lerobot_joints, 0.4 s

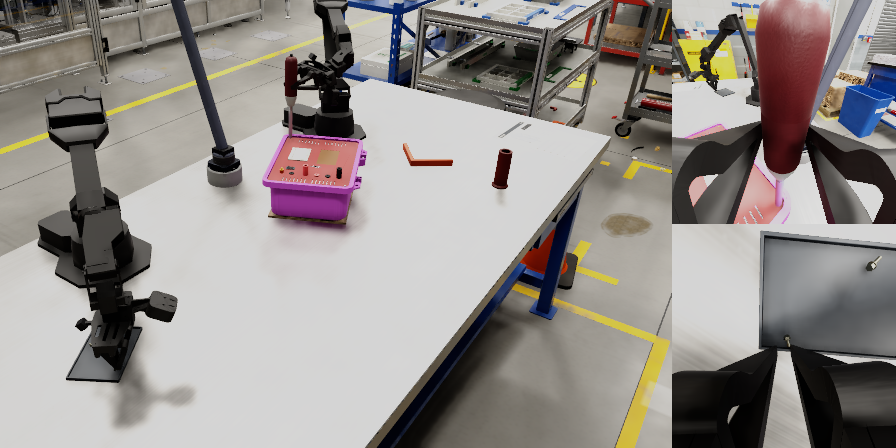R joints -35 15 110 0 55 -75, 375 -687 29, 1 0 -100, -65 76 -1, 12. L joints 45 -35 144 85 61 72, 112 168 260, -30 -92 -24, -94 32 -5, 34. Camera 1162 -1195 852, -47 72 -52, 83 56 3
{"right_j1.pos": -34.6, "right_j2.pos": 14.7, "right_j3.pos": 109.9, "right_j4.pos": 0.1, "right_j5.pos": 54.8, "right_j6.pos": -75.1, "right_grip.pos": 18, "left_j1.pos": 45.0, "left_j2.pos": -34.8, "left_j3.pos": 144.1, "left_j4.pos": 84.7, "left_j5.pos": 60.5, "left_j6.pos": 72.3, "left_grip.pos": 52}

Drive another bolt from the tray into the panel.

{"right_j1.pos": -34.6, "right_j2.pos": 14.7, "right_j3.pos": 109.9, "right_j4.pos": 0.1, "right_j5.pos": 54.8, "right_j6.pos": -75.1, "right_grip.pos": 18, "left_j1.pos": 45.0, "left_j2.pos": -34.7, "left_j3.pos": 144.1, "left_j4.pos": 84.7, "left_j5.pos": 60.5, "left_j6.pos": 72.3, "left_grip.pos": 37}
